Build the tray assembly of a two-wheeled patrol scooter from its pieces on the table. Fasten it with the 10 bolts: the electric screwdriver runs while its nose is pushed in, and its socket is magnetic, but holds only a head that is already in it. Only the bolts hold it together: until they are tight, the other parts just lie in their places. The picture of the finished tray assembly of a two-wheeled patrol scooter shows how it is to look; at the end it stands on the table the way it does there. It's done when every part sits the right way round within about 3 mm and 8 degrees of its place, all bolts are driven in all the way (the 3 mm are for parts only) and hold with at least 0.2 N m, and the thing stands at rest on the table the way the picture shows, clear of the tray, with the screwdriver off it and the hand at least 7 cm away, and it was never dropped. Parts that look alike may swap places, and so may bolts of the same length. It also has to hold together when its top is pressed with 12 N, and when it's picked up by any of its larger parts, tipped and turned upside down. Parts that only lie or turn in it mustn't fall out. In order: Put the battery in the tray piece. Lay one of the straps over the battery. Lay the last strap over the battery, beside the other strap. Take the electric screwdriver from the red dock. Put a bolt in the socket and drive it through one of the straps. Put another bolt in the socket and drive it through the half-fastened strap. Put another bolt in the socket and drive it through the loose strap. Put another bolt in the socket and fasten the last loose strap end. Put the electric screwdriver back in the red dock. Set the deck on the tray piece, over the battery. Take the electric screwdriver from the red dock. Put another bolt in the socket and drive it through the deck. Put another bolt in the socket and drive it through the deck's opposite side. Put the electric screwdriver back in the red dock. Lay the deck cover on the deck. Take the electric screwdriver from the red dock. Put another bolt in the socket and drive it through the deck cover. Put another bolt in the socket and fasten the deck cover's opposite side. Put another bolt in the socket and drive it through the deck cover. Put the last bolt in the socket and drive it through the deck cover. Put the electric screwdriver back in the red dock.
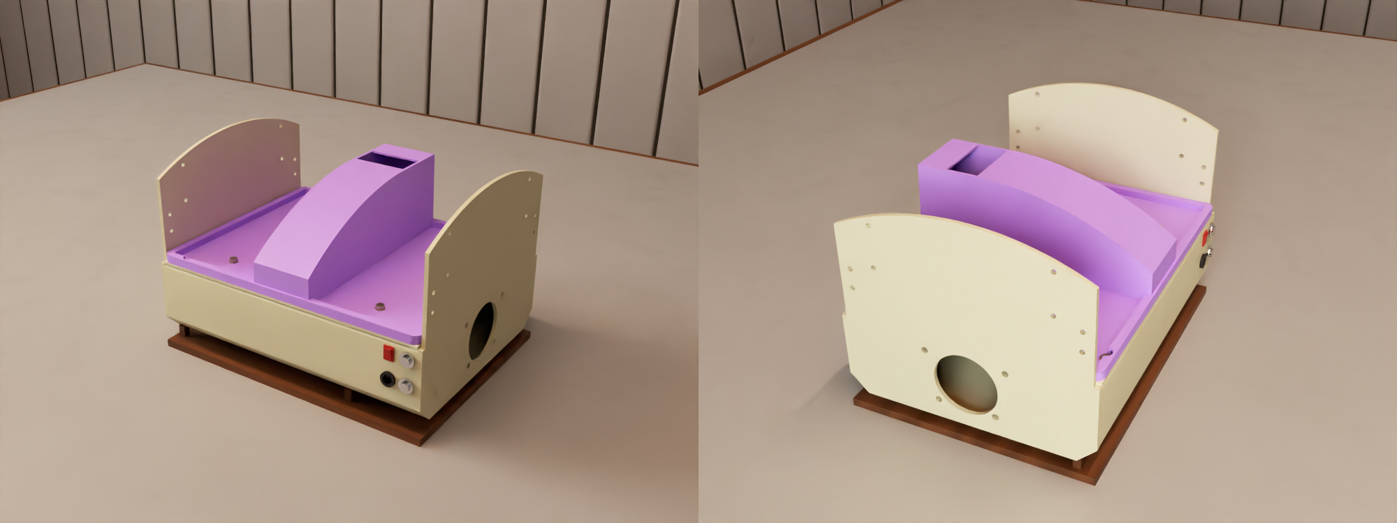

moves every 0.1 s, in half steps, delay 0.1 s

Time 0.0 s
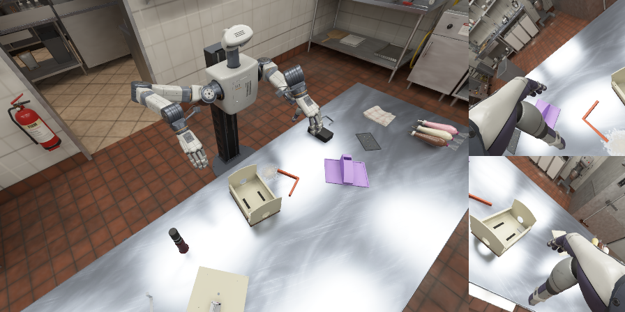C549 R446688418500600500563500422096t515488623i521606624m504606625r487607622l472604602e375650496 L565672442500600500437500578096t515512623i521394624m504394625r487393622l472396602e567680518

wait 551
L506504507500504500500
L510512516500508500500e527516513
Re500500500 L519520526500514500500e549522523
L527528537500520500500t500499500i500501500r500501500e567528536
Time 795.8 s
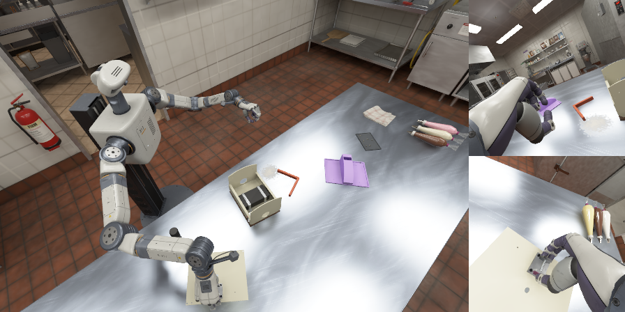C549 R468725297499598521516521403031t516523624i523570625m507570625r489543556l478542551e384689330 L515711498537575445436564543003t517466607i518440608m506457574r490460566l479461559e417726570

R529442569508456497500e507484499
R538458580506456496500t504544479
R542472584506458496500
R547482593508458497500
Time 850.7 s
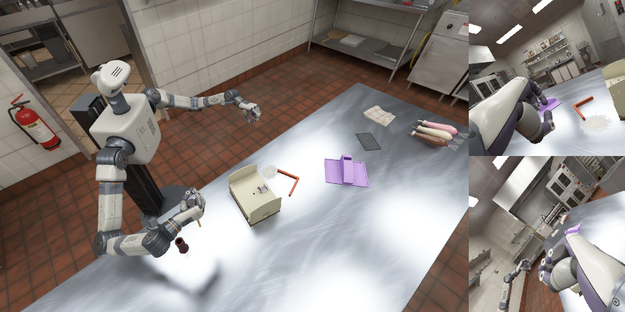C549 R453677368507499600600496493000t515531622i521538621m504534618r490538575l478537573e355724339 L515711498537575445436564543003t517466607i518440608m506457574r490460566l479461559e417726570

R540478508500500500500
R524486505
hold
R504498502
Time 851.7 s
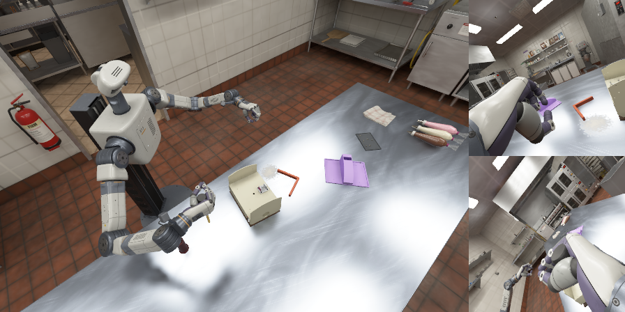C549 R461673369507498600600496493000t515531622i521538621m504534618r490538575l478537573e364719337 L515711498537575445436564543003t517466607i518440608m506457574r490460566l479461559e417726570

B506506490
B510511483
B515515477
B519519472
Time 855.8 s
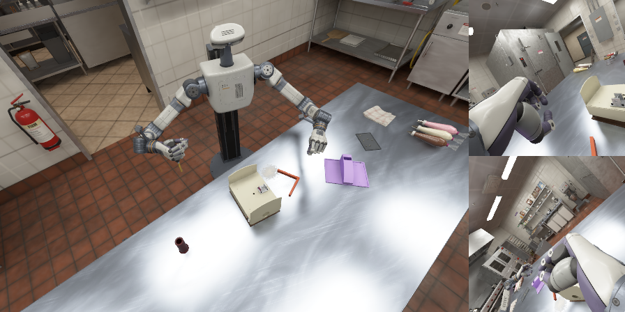C549 R436673425593498537536496407000t515531622i520538620m504534618r490538575l478537573e365719499 L575711431466575443512564576003t517466607i518440608m506457574r490460566l479461559e599726551

hold
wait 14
L505502504
L513504510503498499500
L527508517504494500500
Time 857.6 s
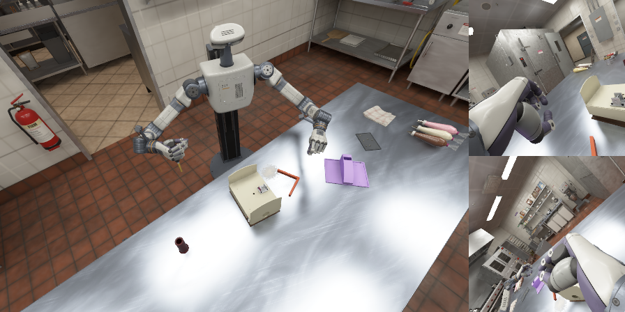C549 R435673425593498537536496407000t515531622i520538620m504534618r490538575l478537573e365719499 L576712432466575443512563577003t517466607i518440608m506457574r490460566l479461559e599726552

L539514525509490500500
L554522536512486499500
L567526545513484500500
L575530551514484498500
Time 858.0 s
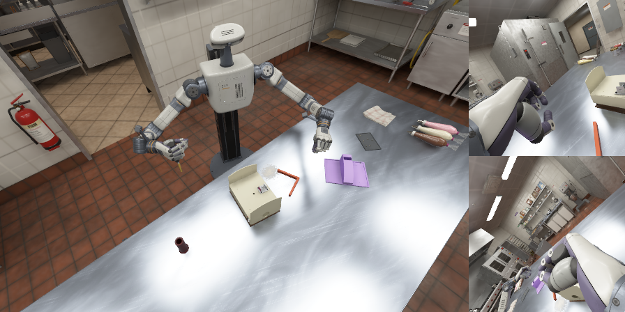C549 R435673425593498537536496407000t515531622i520538620m504534618r490538575l478537573e365719499 L586715438471579446506558581003t517466607i518440608m506457574r490460566l479461559e602725557

L579528553516484499500
L580528551516482499500
L581530549516482499500
L583528548516482499500
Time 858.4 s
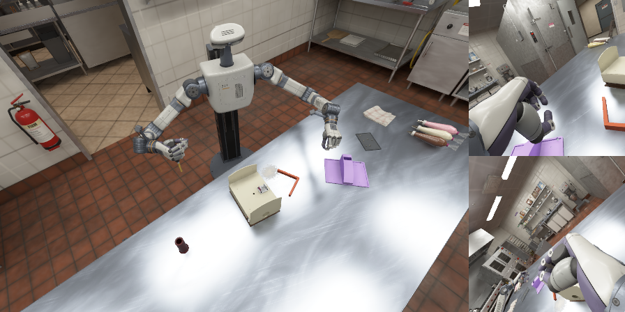C549 R435673425593498536536496407000t515531622i520538620m504534618r490538575l478537573e365719499 L606723451479586453494547588003t517466607i518440608m506457574r490460566l479461559e607719572

L583526548516482499500
L583528550517482497500
L578528550517482497500
L575530551516482499500
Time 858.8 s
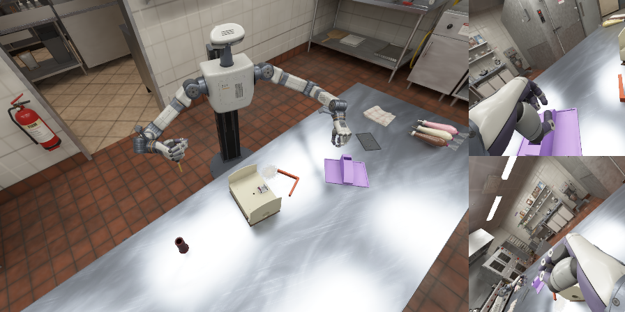C549 R435673425593498536536496407000t515531622i520538620m504534618r490538575l478537573e365719499 L622728461486591460483537591003t517466607i518440608m506457574r490460566l479461559e609714579

L574532550516482499500
L578532550516482499500
L581530549517482497500
L581530549517482497500
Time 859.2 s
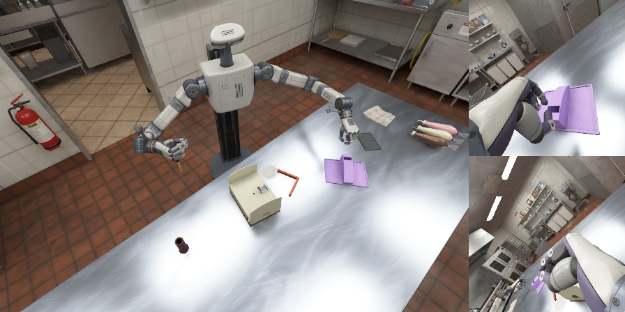C549 R435673425593498536536496407000t515531622i520538620m504534618r490538575l478537573e365719499 L638735472491595470471527592003t517466607i518440608m506457574r490460566l479461559e611709585

L580532551516480499500
L580534551516480499500
L582530552517482497500
L584530551517482497500
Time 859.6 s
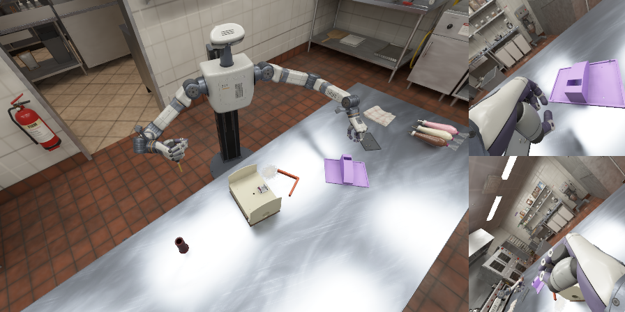C549 R435673425593498537536496407000t515531622i520538620m504534618r490538575l478537573e365719499 L656742483496598480458516590003t517466607i518440608m506457574r490460566l479461559e612706588

L584532551516482499500
L580534551514482498500
L575536551514482498500
L565538544514486498500
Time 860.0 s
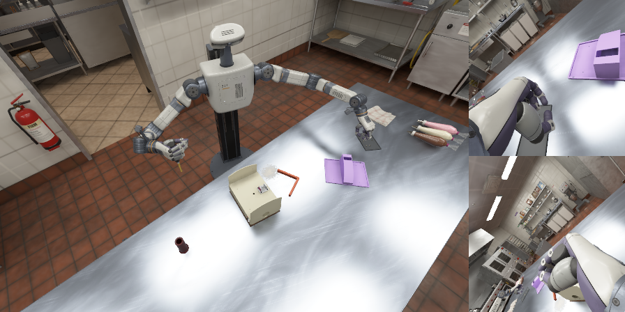C549 R436673425593498537536496407000t515531622i520538620m504534618r490538575l478537573e365719499 L674749495498600491447507584003t517466607i518440608m506457574r490460566l479461559e613705585

L556538535512488497500
L540536523508490497500
L525532516505494498500
L515524509
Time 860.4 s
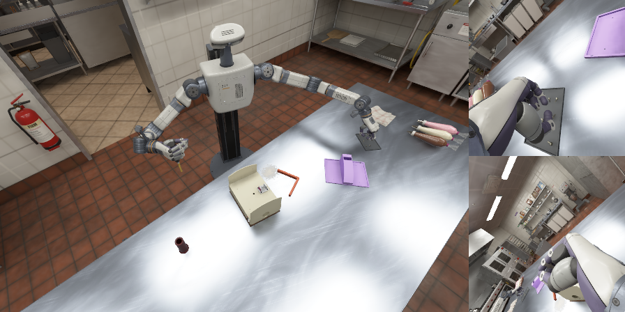C549 R436673425593498537536496407000t515531622i520538620m504534618r490538575l478537573e365719499 L685757502500600499440501580003t517466607i518440608m506457574r490460566l479461559e613707579

L506516505
L502508501
hold
L502500501
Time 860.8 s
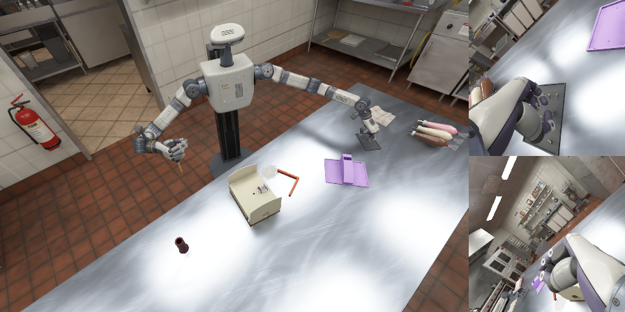C549 R435673425593498537536496407000t515531622i520538620m504534618r490538575l478537573e365719499 L687760503500600500440500580003t517466607i518440608m506457574r490460566l479461559e612708578

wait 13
L500502500
L500508500500498500500
L502516501
L502526501
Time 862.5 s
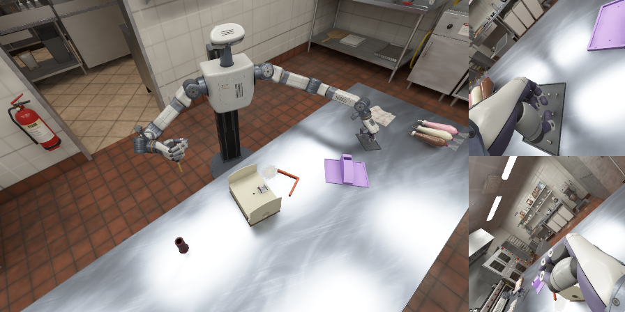C549 R435673425593498537536496407000t515531622i520538620m504534618r490538575l478537573e365719499 L687762503500600500439500579003t517466607i518440608m506457574r490460566l479461559e612708577

L502528501
L501526503
L501518503
L499514502502498501500
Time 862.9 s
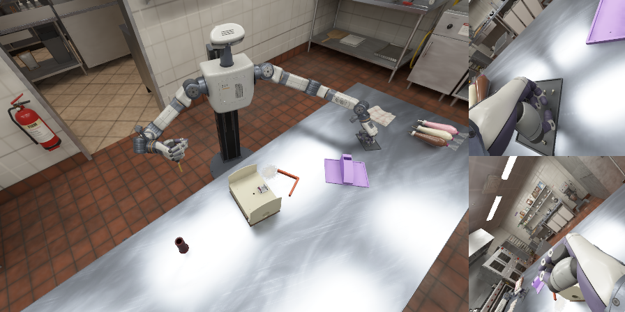C549 R436673425593498537536496407000t515531622i520538620m504534618r490538575l478537573e365719499 L687767503500600500439500579003t517466607i518440608m506457574r490460566l479461559e612710576

L500510500
L500506500500500500500
hold
Lt500501500
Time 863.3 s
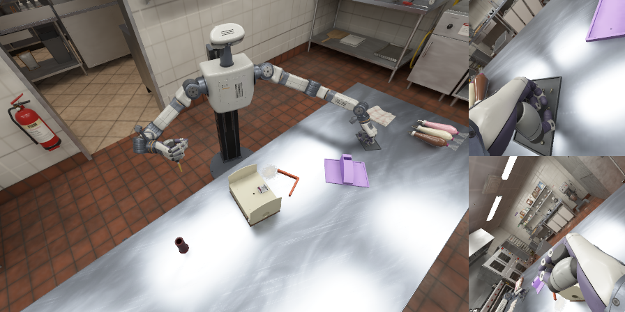C549 R435673425593498537536496407000t515531622i520538620m504534618r490538575l478537573e365719499 L687768503500600500439500579003t517466606i518440607m506457574r490460566l479461559e611711575

hold
Li499499501
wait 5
Lt500499500i499500501
Lt500495500i500504501
hold
Ri495487492 Li501505500
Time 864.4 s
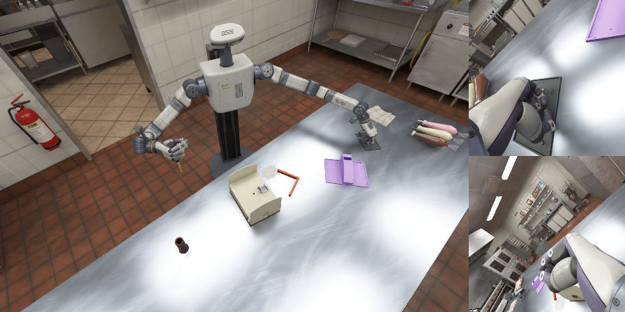C549 R435673425593498537536496407000t515531622i520538620m504534618r490538575l478537573e365719499 L687768503500600500439500579002t517466606i518440608m506457574r490460566l479461559e611711575

Li501505500
Lt500499500i501505500
Lt500499500i500504500
Lt500497500
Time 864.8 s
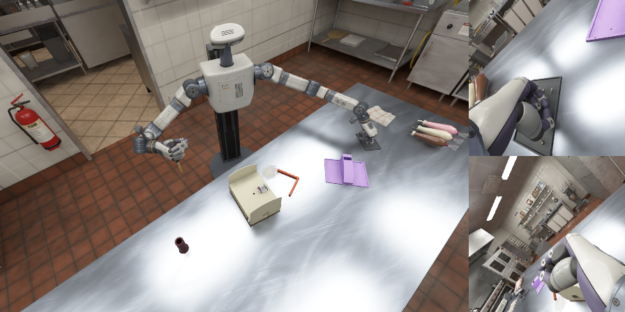C549 R435673425593498537536496407000t515531622i521539621m504534618r490538575l478537573e365719499 L687768503500600500439500579000t517462606i519447608m506457574r490460566l479461559e611711575

Lt500500499
Lm500500498r500500498l500499499
Lm500500497r500500497l500499498
Lt500498499i500502499
